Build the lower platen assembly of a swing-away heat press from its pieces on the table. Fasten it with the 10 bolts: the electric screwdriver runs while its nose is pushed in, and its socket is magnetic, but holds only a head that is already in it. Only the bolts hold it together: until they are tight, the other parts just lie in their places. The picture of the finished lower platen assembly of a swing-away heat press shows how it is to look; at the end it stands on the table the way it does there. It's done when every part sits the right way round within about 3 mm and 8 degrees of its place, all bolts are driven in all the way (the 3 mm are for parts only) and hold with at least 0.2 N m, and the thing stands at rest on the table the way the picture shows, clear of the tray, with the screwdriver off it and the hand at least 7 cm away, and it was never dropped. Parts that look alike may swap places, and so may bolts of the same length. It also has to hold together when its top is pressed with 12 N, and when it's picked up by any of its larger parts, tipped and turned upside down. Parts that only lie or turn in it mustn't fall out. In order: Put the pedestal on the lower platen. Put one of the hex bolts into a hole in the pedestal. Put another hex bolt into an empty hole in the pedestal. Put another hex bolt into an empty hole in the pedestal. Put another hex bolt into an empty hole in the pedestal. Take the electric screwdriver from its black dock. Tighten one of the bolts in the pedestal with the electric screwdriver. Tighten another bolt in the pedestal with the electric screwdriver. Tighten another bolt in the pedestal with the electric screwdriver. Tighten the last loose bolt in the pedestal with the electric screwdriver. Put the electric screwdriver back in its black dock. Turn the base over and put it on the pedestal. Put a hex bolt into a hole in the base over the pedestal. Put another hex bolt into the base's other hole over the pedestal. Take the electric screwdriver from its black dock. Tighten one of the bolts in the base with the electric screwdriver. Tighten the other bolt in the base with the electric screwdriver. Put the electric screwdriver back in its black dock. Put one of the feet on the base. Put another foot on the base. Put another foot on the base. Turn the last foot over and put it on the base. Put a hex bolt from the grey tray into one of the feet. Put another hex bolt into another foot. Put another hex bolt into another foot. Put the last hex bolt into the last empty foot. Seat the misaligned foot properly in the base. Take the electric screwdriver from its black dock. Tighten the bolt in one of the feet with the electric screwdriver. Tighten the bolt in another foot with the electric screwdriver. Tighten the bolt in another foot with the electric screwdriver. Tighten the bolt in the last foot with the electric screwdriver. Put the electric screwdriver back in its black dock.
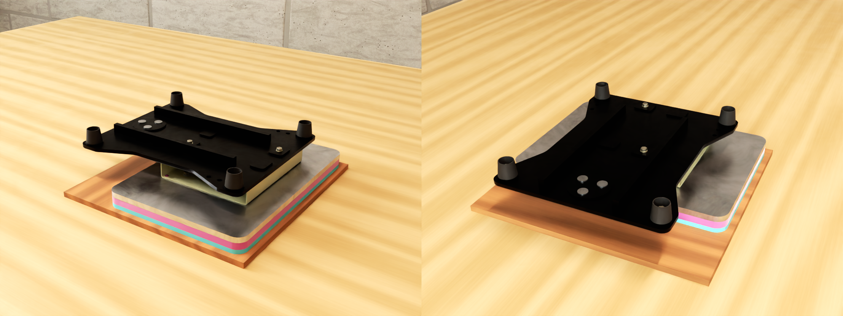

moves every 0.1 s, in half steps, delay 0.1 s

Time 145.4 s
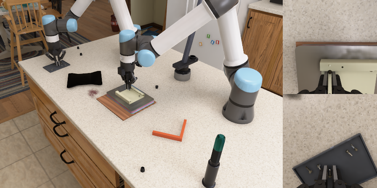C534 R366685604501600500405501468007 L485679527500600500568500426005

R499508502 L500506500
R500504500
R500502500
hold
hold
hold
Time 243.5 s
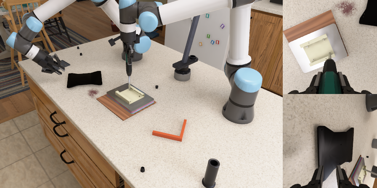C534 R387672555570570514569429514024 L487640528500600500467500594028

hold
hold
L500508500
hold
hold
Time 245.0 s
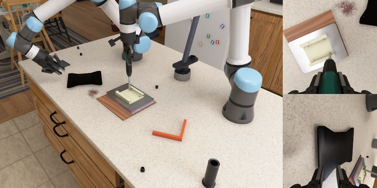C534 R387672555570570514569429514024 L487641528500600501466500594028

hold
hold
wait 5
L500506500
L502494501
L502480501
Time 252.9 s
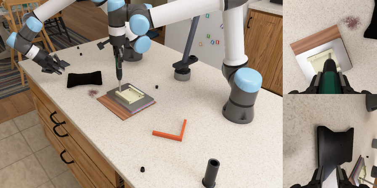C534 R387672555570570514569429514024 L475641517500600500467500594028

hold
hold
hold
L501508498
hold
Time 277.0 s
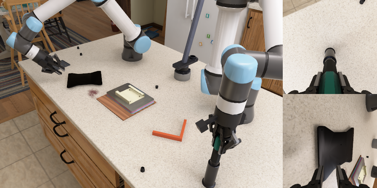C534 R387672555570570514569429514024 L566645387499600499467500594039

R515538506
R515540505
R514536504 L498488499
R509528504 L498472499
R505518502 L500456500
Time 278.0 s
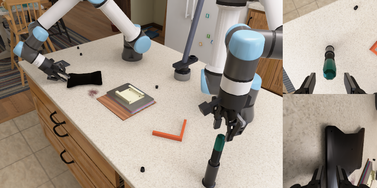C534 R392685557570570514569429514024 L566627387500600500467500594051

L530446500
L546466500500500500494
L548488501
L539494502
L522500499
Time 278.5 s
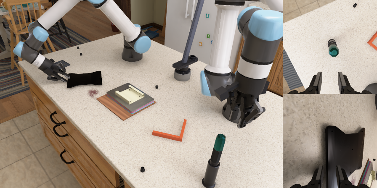C534 R392685557570570514569429514024 L575617387499600499467500594030

hold
L500500500
hold
hold
L500500500
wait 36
R500502500
R502502501
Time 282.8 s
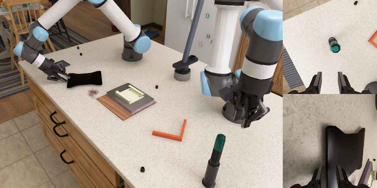C534 R392685557570570514569429514024 L577617387500600500467500594030

R505502502
R506500501
R506500501
R506500501
R505500502
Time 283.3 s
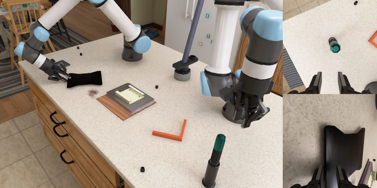C534 R393685557570570514569429514024 L577617387500600500467500594030

R504500502
R504496502
R504494500
R504492500
R504490500
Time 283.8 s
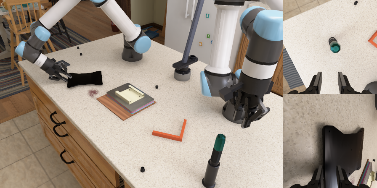C534 R394685557570570514569429514024 L577617387500600500467500594030

R505486502
R505484502
R506480501
R508476501
R510474502
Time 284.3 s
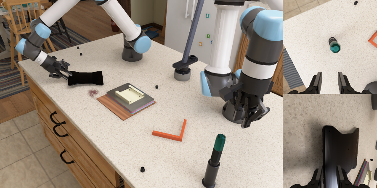C534 R395680558569570514569429514024 L577617387500600500467500594030

R512472503
R516468503
R518462504
R520458504
R522454505
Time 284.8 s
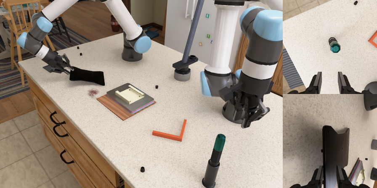C534 R399672559569571514569429514024 L577617387500600500467500594030

R526454505
R530456507
R532456507
R532458507
R535460509
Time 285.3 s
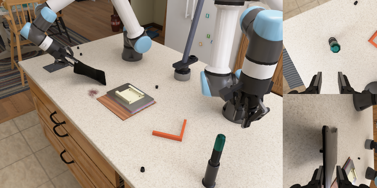C534 R407659560569571514569429514024 L577617387500600500467500594030

R538466508500500500500
R542470510498500510500
R544474509496500520500
R544478509496500524500
R542482510496500524500
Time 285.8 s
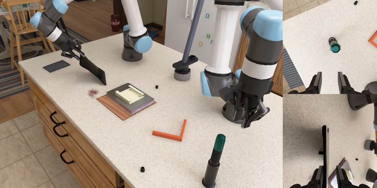C534 R418651562562577513576437515024 L577617387500600500467500594030

R535488509496500520500
R532490507495500517500
R526492505495500515500
R518494504497500512500
R508498501499500506500
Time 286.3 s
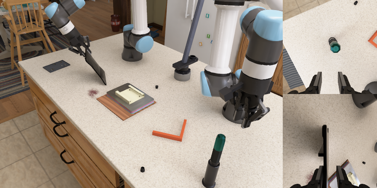C534 R426648564548587510586451517024 L577617387500600500467500594030

R504498502499500502476
R500500500500500500500
R500500500
hold
hold
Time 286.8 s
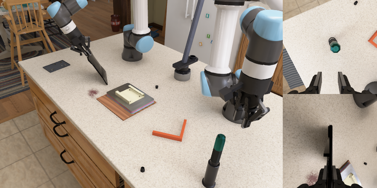C534 R427648564546588510587453517007 L577617387500600500467500594030

hold
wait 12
R502490501499500502500 L492502508501502503505
R504478500499500508500 L480504520499508506500
R506460501496498518500 L462506536496516509500
R507442503494498524500 L446506548495522515500
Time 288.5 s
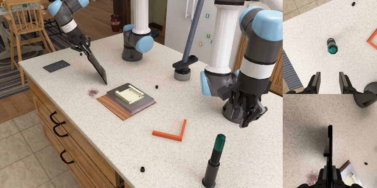C534 R428646564543590509588456517007 L575617389498600500469499595035

R511434500492494527500 L437510558496526518505
R514436493492488527500 L430512565496528520500
R516448488494478524500 L425512567497528523505
R514466482495470515500 L424510569498530523500
R514480478496466509500 L428510569500530524505
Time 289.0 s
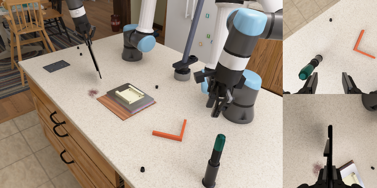C534 R431631563519598507594480529007 L558620405481598499493500600044

R513486475496466505500 L430508570500530524500
R513488475496464505500 L428510573503530523504
R514490478496464505500 L429510572503530523500
R515488476496464505500 L429510572505530524505
R514490478494466504500 L429508572507530523500
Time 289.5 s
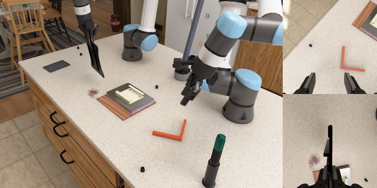C534 R434627557509599508580488559007 L539623425463593508521500598052

R512490477494466504500 L427510571507532523505
R515490476494464504500 L425512572509532524500
R515490476494464504500 L427514573512530523504
R515488476494464504500 L427512571513530521500
R515488476494464504500 L427512571513530521505
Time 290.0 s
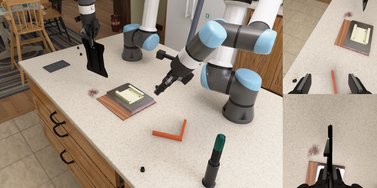C534 R438625550503600505556495582007 L519626445451583527548500588065

R513490475493464501500 L427510571513530521500
R512490477493464501500 L428510573513530519504
R514490478493464501500 L428510573516530518500
R514488478493466501500 L428510573518530519505
R515490476493466501500 L428512575519530517500
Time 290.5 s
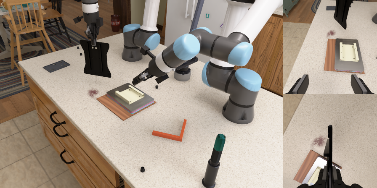C534 R442623543500600499525501597007 L500629465449570550570500571074

R516490474493464501500 L428512573520528515503
R515492476492464499500 L427514573521528516500
R514492478492466499500 L428516569525524518503
R517492477492464499500 L429518572528518517500
R517494477492464499500 L433520569530512517500
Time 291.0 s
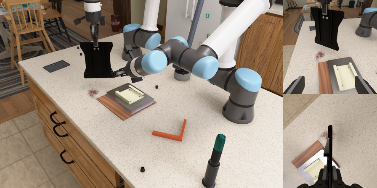C534 R446621537501600492492508599007 L481633485458552574587500550085

R516498479493468497500 L439520565531508518500
R515498480493472497500 L445520555530504517500
R514496484493474497500 L455518543527500514500
R509496489495480498500 L469514530521498511500
R506498492496486498500 L478512521514498508500
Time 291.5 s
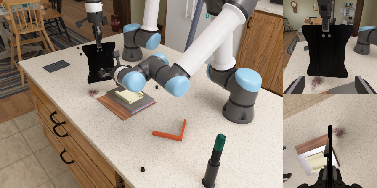C534 R450621531506599486463515592007 L466637502459526587590500543085

R503498493498492499500 L485508513509498504500
hold
R500498500
hold
hold
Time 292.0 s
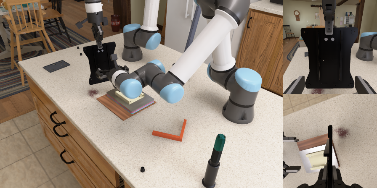C534 R451621530508599485457516589007 L463639505457518589590500544085

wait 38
L501500498
L507496490496500498500
L516492479489500495500
L527488468484500493500
L536488463479500489500
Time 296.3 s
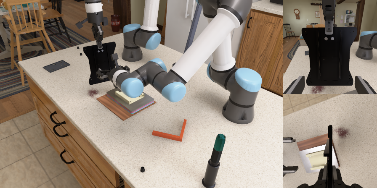C534 R451621530508599485457516589007 L465638503457521588590500544085

L532490466481500489500
L524494476486502492500
L499504502500502500500
L471510531515500506500
L464516541520500509500
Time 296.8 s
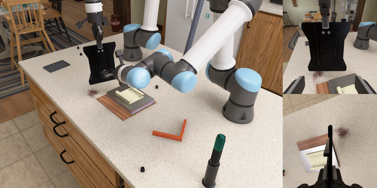C534 R451621530508599485457516589007 L470636496459534585590500544085

L470512533518500510500
L477510523514500508500
R500498500498500499500 L484508517511500505500
L492504509507500503500
hold
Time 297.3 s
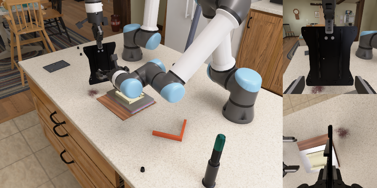C534 R451621530508599485457517589007 L463640505457519589590500543085

hold
L500500500
hold
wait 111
L498500504
L493502516
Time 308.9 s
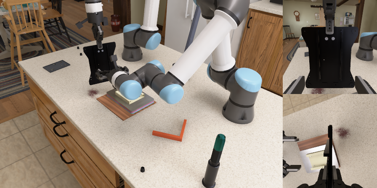C534 R451621530508599485457517589007 L463640505457517589590500543085

L484504530
L476508544
L473508551
L476508555
L479506548503500499500
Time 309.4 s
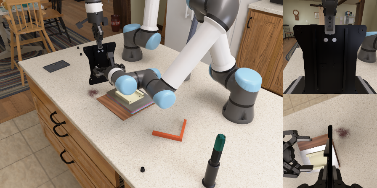C534 R451621530508599485457517589007 L458641516458518589590500543085

L483506538
L488506527
L490506518
L493504512
L497504507
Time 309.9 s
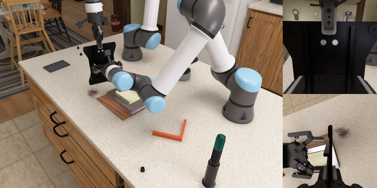C534 R451621530508599485457517589007 L454643524458518589590499543085

L498502505
hold
hold
hold
L500500500500500500460
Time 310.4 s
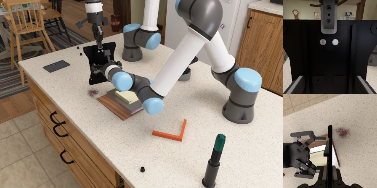C534 R451621530508599485457517589007 L453643525458517589590499543085

L500500500500500500460
R500496500499500502500 L500498500500500500460
R500498500 L500500500500500500490
L499500502500500500490
L499500502500500500490
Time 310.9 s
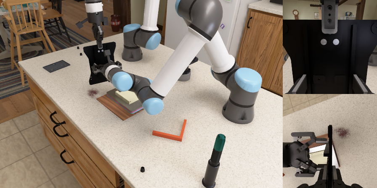C534 R451621530508599485457517589007 L453643525458517589590499543075

hold
hold
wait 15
R498500499500500500523
hold
hold
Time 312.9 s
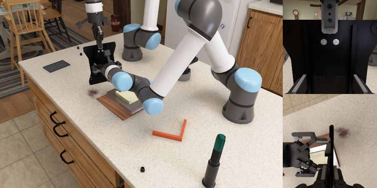C534 R451621529508599485457517589025 L453643526458518589590499543075

hold
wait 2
R502498501
R500482504
R497464507500498500505
R494448508500492500500
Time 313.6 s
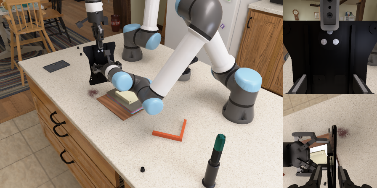C534 R451619530507599485457517589030 L453643525458518589590499543075

R493444510501484503500 L503498499500498500500
R494462508501474503500 L503500497496494498500
R495486507501468503505 L506502496493488495500
R495500507502464505500 L507504494488482493500
R498500505502464505504 L508504492486478492500
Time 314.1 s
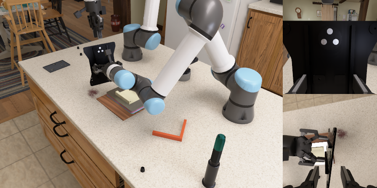C534 R449609532508599487441516579040 L454644525454521586588499548075

R498500505500464504500 L510504491485474489500
R496500505498464504505 L512506492484470486500
R496500505498466504500 L512504492483470484500
R496500505500466504504 L511504490483470484500
R495500507499464506500 L514506489486472483500
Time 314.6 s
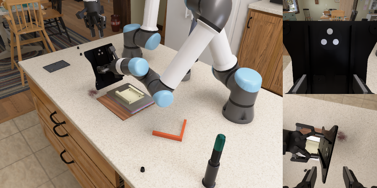C534 R448609534508599489418513555048 L457646523438539568573498568075

R493500506498464505504 L516506489486472483500
R494500504498466504500 L514504489486470483500
R497500503498466504504 L516504489487470481500
R496500505498464504500 L516504489489470480500
R496498505498466504505 L515504491489470480500
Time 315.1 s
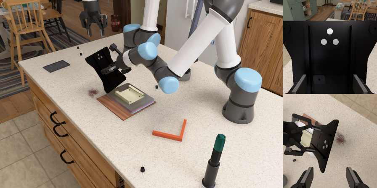C534 R447609535507599490404510524059 L460648519430557543551497586075

R496498505498466505500 L515504491492470479500
R498500505496464505504 L516504489492470479500
R498500505497464503500 L516504489493470477500
R496500505497466503504 L517502492494472478500
R494500504497466503500 L517502490494472478500
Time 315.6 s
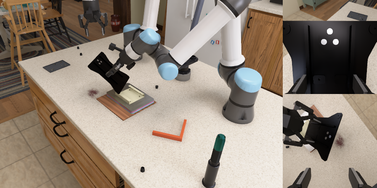C534 R446609537507599490401506491067 L464650516435573519524497597075

R496500505497464503504 L516502489496470479500
R496500505496464500500 L515502491497470477500
R496500505496466500505 L517504490499472478500
R496500505495466502500 L517504490501472478500
R496500505495466502503 L516504489502470477500
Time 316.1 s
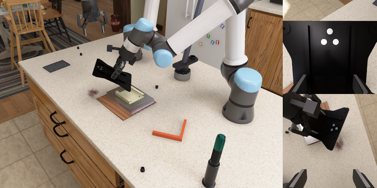C534 R445609538509599489409504458079 L469651513449586500496498600075

R496500505496466500500 L515502491503472477500
R497500503497468501503 L517502492505472478500
R498500504497472501500 L517506492505472478500
R498506504496476498500 L517512492505470478500
R507526499495486496500 L516522494507470479500
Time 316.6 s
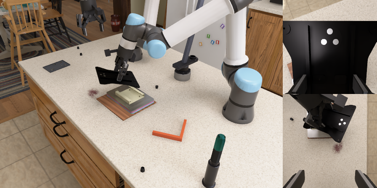C534 R444609539512599489426501433085 L473653511470595492468498595075

R517550492492496492500 L516532494509472480500
R520562489491500492500 L516540494511472481500
R520566489491500492500 L517542492513472481500
R520566489489500491500 L515540491512474483500
R520564489490502489500 L511536494510478487500
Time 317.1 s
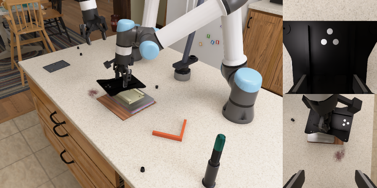C534 R448622537519597483431501428085 L478663509491599495443499582075

R520564489490502489500 L508538497507484490500
R523566488489500491500 L505540498505492493500
R524566486489500491500 L503538499
R524564486491502492500 L500528500500498500500
R519560487491502492500 L500514500
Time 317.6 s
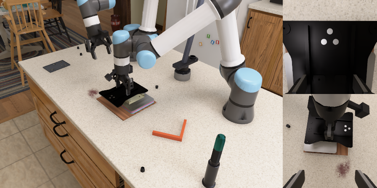C534 R454640534528593474431501428085 L480674508500600501433500574075

R517552490491500492500
R514540493492500492500
R511526496
R505512498
R502504501498500499500
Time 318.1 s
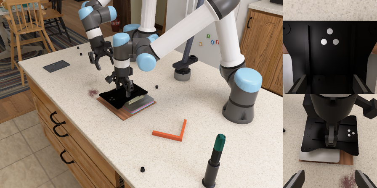C534 R458652531534589468431501428085 L480676508500600500433500574075

hold
hold
hold
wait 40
L501496498499500502500
L501496498498500504500
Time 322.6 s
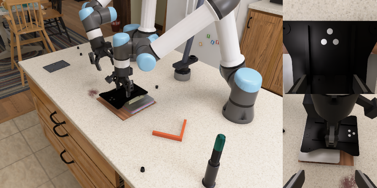C534 R458652531534588468431500428085 L480676508500600500433500574075

L501496498498500505500
L500498500498500505500
hold
L500502500499500502500
L500504500
